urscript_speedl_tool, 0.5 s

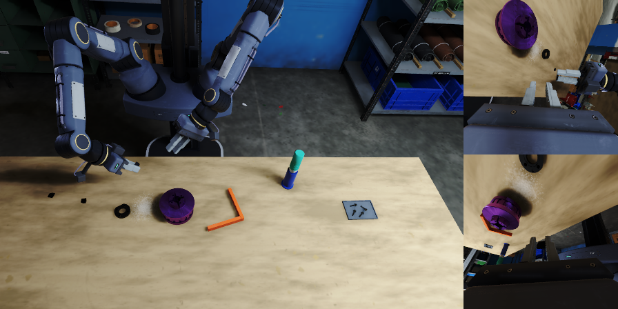R -256 837 614, 53 79 29, -68 19 71, 18. L -130 798 669, -62 71 -34, -62 -70 -34, 20. Base. Camera 987, 6 77 63, 100 -8 0

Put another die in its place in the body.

speedl(in_tool([-0.020, -0.031, 0.049, 0.03, -0.21, 0.54]), a=5) # right
rq_move(223) # right
speedl(in_tool([-0.021, 0.042, 0.110, 0.00, 0.00, 0.00]), a=5) # left
rq_move(208) # left
set_base([0.000, 0.000, 0.000])
